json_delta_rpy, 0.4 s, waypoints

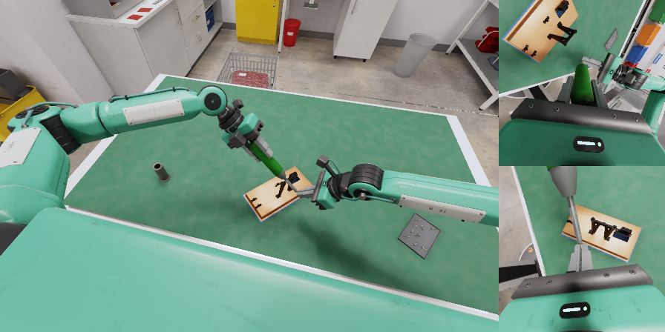R 468 -77 170, 12 59 -80, 98 -21 0, 2. L 495 64 297, -13 -69 -71, 0 -72 70, 33. Base. Camera 126 17 772, 56 13 -82, 23 -97 0

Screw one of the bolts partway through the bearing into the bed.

{"right": {"position": {"x": 1.0, "y": 2.7, "z": 3.8}, "rotation": {"roll": -0.1, "pitch": -0.1, "yaw": 0.0}, "grip": 0.00}, "left": {"position": {"x": -0.2, "y": 0.9, "z": 1.4}, "rotation": {"roll": -0.2, "pitch": 0.0, "yaw": 0.0}, "grip": 0.21}, "base": {"forward": 0.0, "left": 0.9, "turn_left": 0.0}}
